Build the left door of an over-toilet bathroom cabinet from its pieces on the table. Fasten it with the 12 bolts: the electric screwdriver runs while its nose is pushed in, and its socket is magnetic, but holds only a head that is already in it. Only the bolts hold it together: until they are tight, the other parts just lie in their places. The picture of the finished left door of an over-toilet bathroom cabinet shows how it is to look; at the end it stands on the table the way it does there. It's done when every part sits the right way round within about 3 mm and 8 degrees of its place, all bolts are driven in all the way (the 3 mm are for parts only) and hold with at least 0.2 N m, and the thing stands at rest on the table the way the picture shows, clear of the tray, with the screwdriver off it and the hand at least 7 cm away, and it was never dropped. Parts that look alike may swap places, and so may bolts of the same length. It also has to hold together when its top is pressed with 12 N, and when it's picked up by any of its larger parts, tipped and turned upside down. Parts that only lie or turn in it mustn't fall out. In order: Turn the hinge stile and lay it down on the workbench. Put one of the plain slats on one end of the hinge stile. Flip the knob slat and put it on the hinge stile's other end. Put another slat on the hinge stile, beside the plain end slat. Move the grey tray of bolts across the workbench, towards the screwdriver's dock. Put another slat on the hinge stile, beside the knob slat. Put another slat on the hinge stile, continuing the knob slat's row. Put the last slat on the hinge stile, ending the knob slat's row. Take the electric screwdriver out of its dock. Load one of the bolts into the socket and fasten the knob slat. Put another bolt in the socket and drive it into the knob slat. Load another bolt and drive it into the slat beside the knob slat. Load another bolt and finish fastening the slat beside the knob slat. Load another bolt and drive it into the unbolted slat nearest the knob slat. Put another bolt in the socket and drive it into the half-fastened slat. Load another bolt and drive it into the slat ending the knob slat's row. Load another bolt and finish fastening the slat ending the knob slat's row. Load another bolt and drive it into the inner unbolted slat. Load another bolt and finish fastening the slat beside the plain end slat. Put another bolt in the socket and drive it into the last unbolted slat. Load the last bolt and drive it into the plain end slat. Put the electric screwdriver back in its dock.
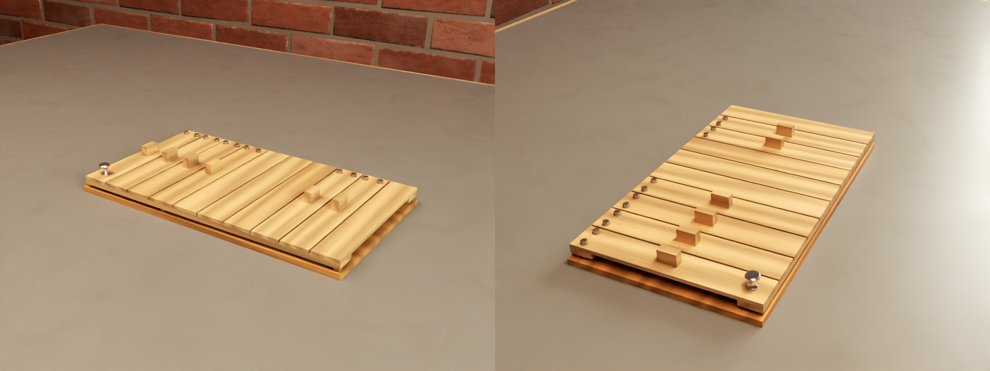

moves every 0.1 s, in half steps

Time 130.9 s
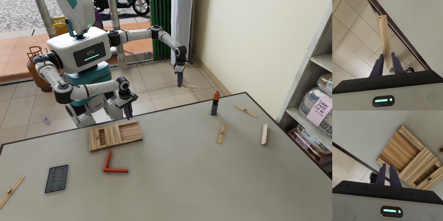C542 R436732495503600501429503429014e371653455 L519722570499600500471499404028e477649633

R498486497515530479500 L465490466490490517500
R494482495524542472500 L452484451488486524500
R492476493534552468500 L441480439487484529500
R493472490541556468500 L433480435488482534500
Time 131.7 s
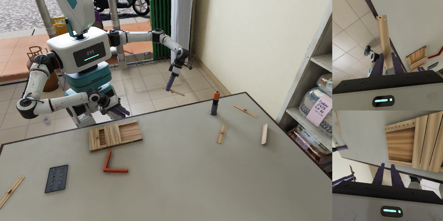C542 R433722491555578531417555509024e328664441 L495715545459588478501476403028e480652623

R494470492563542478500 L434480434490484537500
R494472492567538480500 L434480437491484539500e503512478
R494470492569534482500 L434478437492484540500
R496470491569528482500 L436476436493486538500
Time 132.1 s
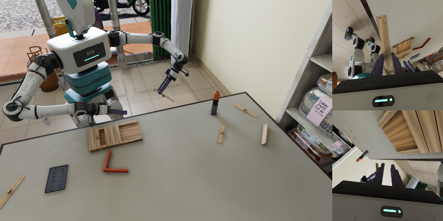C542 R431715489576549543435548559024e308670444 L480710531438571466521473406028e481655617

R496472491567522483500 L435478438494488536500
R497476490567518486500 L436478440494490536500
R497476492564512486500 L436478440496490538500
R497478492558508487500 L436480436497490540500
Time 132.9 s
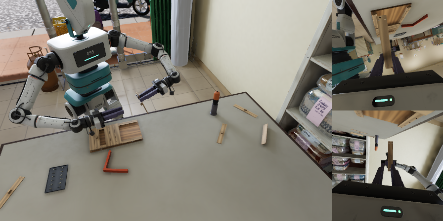C542 R430707486588502548452500588024e297693459 L453702504416527454545487411028e479670602

L439480441500496537500
L448484449498498531500
L463488463499498523500
L478492477501498514500
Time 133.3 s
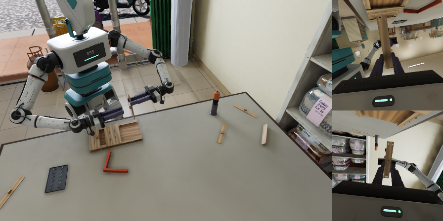C542 R430707486588501548452499588024e297693459 L440698492412504452548499412028e475678593

L488496491
L496500498498500501500
hold
hold
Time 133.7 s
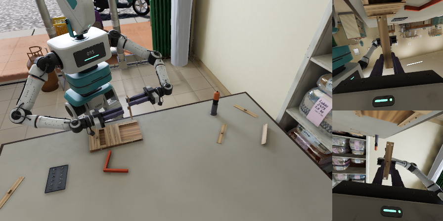C542 R430707486588501548452499588024e297693459 L438697490413500451549501413028e474679592

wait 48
R503500500500500500496
R508500504
R514500509
R522502513
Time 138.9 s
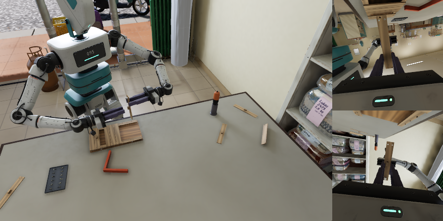C542 R431707487587501548452499587020e299694459 L438697490413500451549501413028e474679592

R529502516498502501500
R529500516
R522502513
R519500509
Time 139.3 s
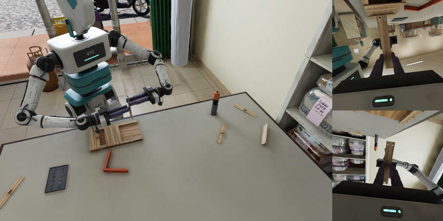C542 R437707490588502548452499588020e304696459 L438697490413500451549501413028e474679592

R515500507
R509500506
R505500504
hold
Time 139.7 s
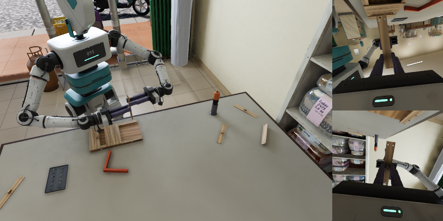C542 R439707491588502548452499588020e306696459 L439697490413500451549501413028e474679593

hold
R502498503500500500480
hold
hold
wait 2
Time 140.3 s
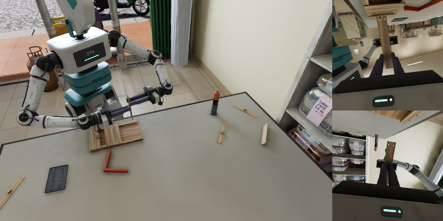C542 R439707491588502548452499588007e306696459 L439697490413500451549501413028e474679593

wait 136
L496500498500500500515
hold
hold
hold
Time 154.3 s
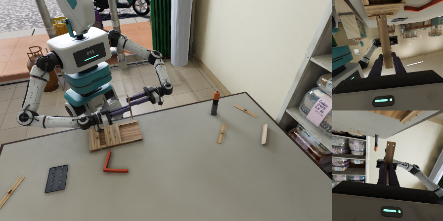C542 R440707491588502548452499588007e306696459 L438697490413500452548501413043e474679593

hold
hold
hold
L505500504
L512500509
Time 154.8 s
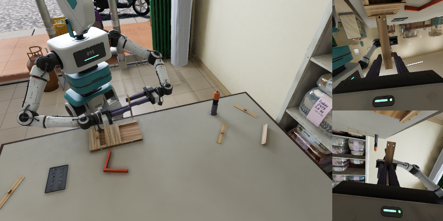C542 R440707491588502548452499588007e306696459 L439697490413500452548501413043e474679593

L523500515
L533500521502500499500
L537500530506500488500
L537500537513500478500
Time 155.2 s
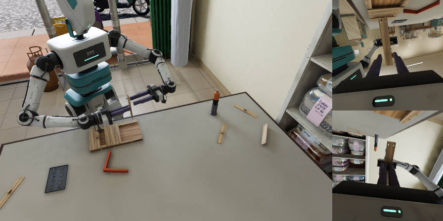C542 R440707491588502548452499588007e306696459 L445697495413505451549501413043e476676596

R500504497494500502500 L532498544520500466500
R500508497486500505500 L523498548524500455500
R503514498471496511500 L517496550529500449500
R505520496456494518500 L515496554531500445500
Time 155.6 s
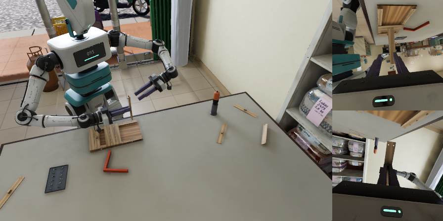C542 R440709491587511548451508587007e307691454 L451696505420540455550501413043e481661607

R505524494448490521500 L514498549529500449500e508418531
R504526492447488522500e543400446 L512498543526502454500
R504526492445486523500 L511496542527502456500
R504530492442480525500 L511496546529502452500
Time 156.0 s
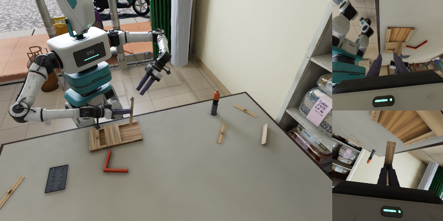C542 R441715490579543544441532574007e317670442 L453695516442574467550501413043e482646612

R505530489437474529500 L512496551531502448500
R508532487436470532500 L511496552531500445500
R508532487439466532500 L511496549530500446500
R508532491443462534500 L512496543527500453500
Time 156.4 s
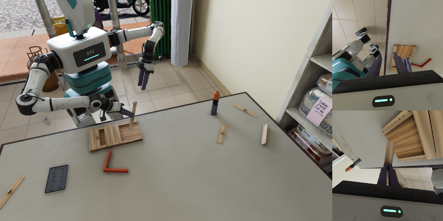C542 R443721488556576532419544539007e336655440 L456694527478597487550500413043e481633610

R507532492447460536500 L512496536522500462500
R505532494452456540500 L507498527515500474500
R505532494458454541500 L503500518511500485500
R507532492464458539500
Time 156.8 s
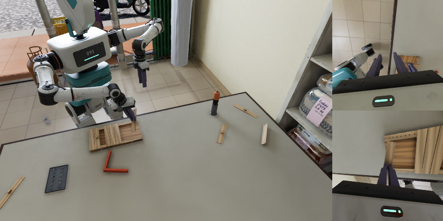C542 R444728486523597513403523495007e361648449 L457694533499600499550500414043e480627605

R508532491472464533500
R510534490481474524500
R510534490489484515500
R509530488495492506500
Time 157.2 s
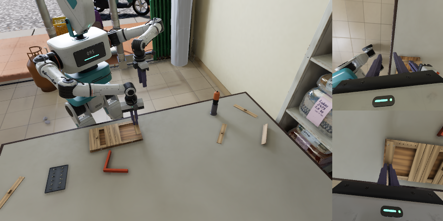C542 R446736484501600501404501473007e377649461 L457694533500600500550500414043e480627604

R507520490
R505510494
R503504498
hold
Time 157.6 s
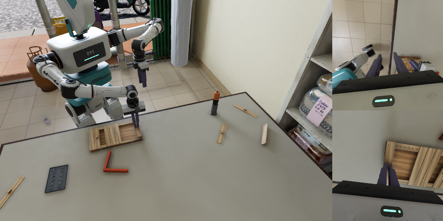C542 R448739482501600500404501471007e378651462 L457694533500600500550500414043e480627604

hold
R500500500
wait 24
R500506500
R500512500
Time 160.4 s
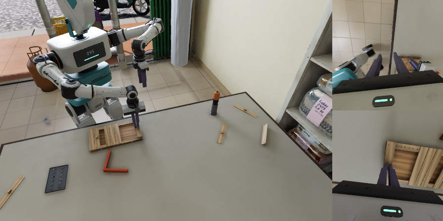C542 R448740482501600500404501472007e378651462 L457694533500600500550500414043e480627604

R500518500
R500522500
R500520500
R500514500
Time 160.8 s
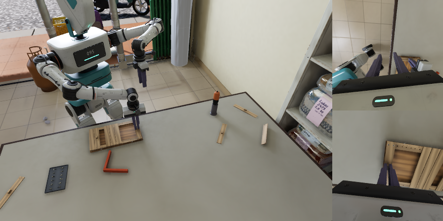C542 R448744482501600500404501472007e378654462 L457694533500600500550500414043e480627604

R500508500
R500506500
R500506500
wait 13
R500504500503500500514
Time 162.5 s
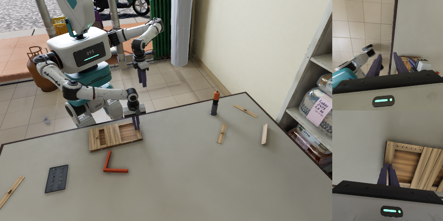C542 R448744482501600499404501472007e379654463 L457694533500600500550500414043e480627604

R500504500503500500507
R500502500
hold
R500498500
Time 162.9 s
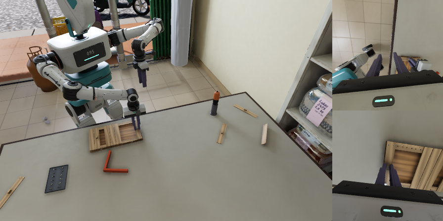C542 R448744482501600500404501472014e379654463 L457694533500600500550500414043e480627604

R498490501
R500480500
R500464500
R499450498
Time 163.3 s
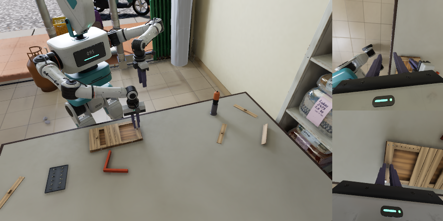C542 R448738482501600500404501472014e378652462 L457694533500600500550500414043e480627604

R499454498
R500466500
R498482501
hold
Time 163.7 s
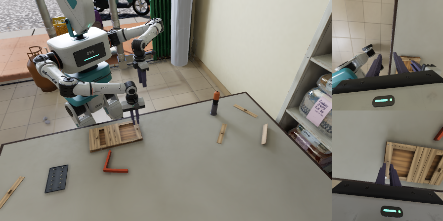C542 R447732482501600500404501472014e377648461 L457694533500600500550500414043e480627604

hold
hold
hold
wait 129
R498500497 L499500498500502500500 B500500494
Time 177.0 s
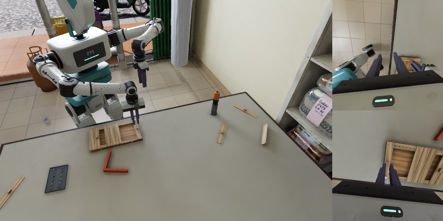C542 R447732482501600500404501472014e377648461 L457694533500600500550500414043e480627604

R489500488500502500500 L495500486500504500500 B500500479
R475500473500508500500 L489500468500508500500 B500500463
R466502466500510500500 L482500461502510499500 B500500457
R474500475500508500500 L485498473500508500500 B500500463
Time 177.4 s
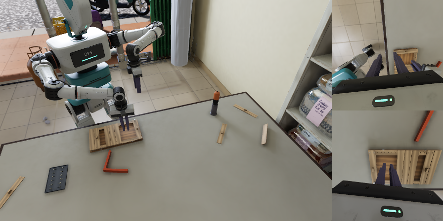C542 R431732468501600500401501487014e362647455 L449694516500600501535501406043e481626586

R499498499500502500500 L500498500500502500500 B500500480
R526498522500494500500 L516500526500494500500
R538500530499490501500 L522500534497490500500e508498543
R528502523499492501500 L515500527497490500500
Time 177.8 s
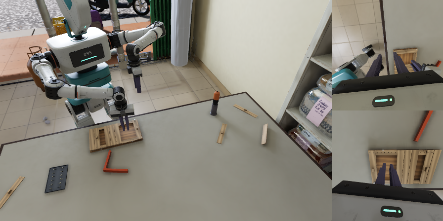C542 R435732470501600499401501485014e361648457 L451694519500600500537500407043e483626586

R514500512500496500500 L505500514
R506500503 L501500504
hold
hold
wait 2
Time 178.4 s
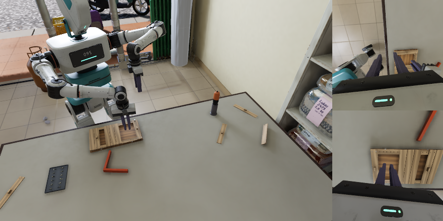C542 R436732471501600500401501484014e363648459 L452694520500600500538500408043e483626588

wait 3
R497500497500500500505
R487500493
R475500482500502500500
R458500471500504500500
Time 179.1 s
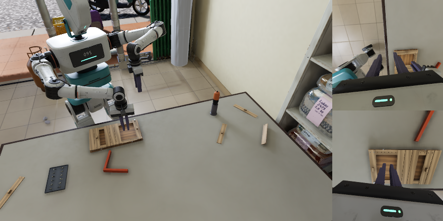C542 R434732470501600500401501484014e360648457 L452694520500600500538500408043e483626588

R442502459500506500500
R428502450500506500500
R419502444501506501500
R418500443501506501500
